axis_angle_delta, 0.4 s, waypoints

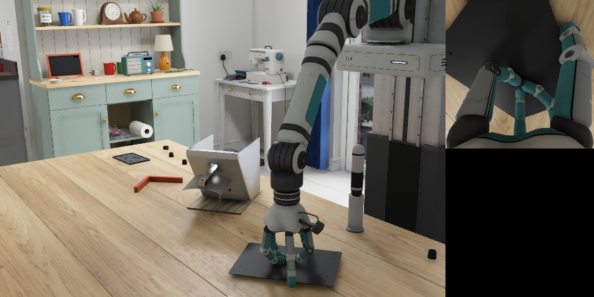R 655 229 10, 0 1 -100, 61 -79 0, 6, tips 0 -10 132, 94 -30 143, 7 9 133, -6 10 133, -97 -31 141. Base. Camera 1404 1085 571, -54 -80 -24, -83 56 -2

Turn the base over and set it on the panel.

position: 0.0 0.0 3.4; rotation: 0.29 0.95 -0.12 0.4; gripper: 0.0; thumb: 0.0 0.9 -0.7; index: -0.5 0.1 0.2; middle: -0.7 -0.8 -0.8; ring: 0.5 -1.0 -0.8; little: 0.7 0.2 0.4
base: 0.0 0.0 0.0
